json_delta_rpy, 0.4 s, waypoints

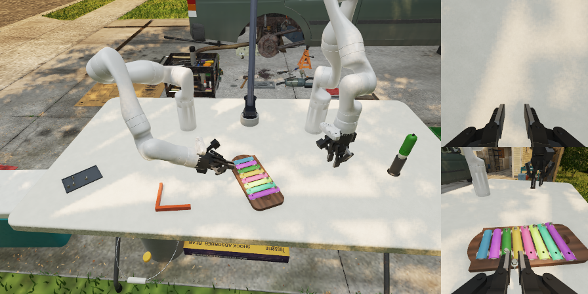R 447 -87 88, -31 83 -47, 94 34 -1, 11. L 420 319 111, 0 0 -100, -91 -41 0, 30. Camera 1209 -29 790, -78 -9 -62, -9 100 -3

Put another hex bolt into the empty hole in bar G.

{"right": {"position": {"x": -5.3, "y": 43.0, "z": -25.2}, "rotation": {"roll": 6.3, "pitch": 2.2, "yaw": 3.5}, "grip": 0.08}, "left": {"position": {"x": -0.4, "y": -0.5, "z": 0.3}}}
